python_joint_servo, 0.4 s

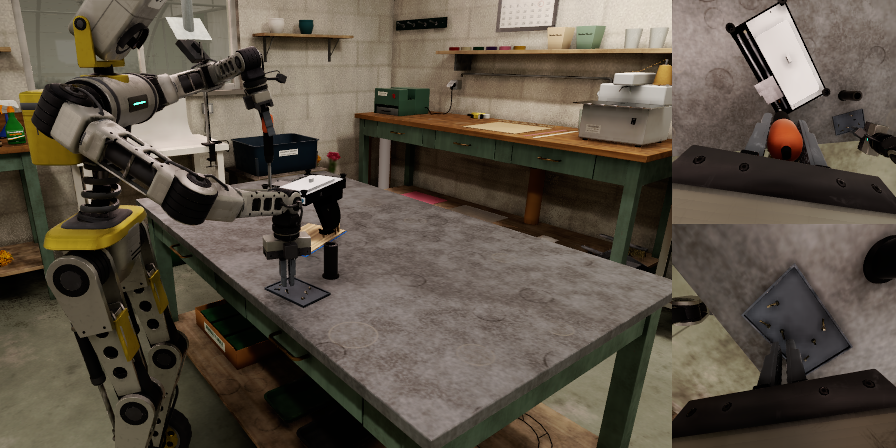R joints 58 17 -86 74 62 -77 129, 455 -63 800, -1 0 -100, 94 33 -1, 8. L joints 109 70 -90 126 92 -97 75, 381 283 1128, 24 8 -97, 33 -94 0, 34. Torso joints 479. Base. Camera 567 -1196 1336, 1 95 -32, 100 -1 0
right.servo_j([1.019, 0.303, -1.493, 1.294, 1.085, -1.349, 2.257])
right.gripper.move(0.008)
left.servo_j([1.908, 1.216, -1.578, 2.201, 1.599, -1.688, 1.306])
left.gripper.move(0.034)
torso.move(0.479)
base.move(0.000, 0.000, 0.000)

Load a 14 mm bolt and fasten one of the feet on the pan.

right.servo_j([0.982, 0.275, -1.501, 1.223, 1.060, -1.301, 2.233])
right.gripper.move(0.009)
left.servo_j([1.900, 1.219, -1.584, 2.204, 1.590, -1.680, 1.307])
left.gripper.move(0.024)
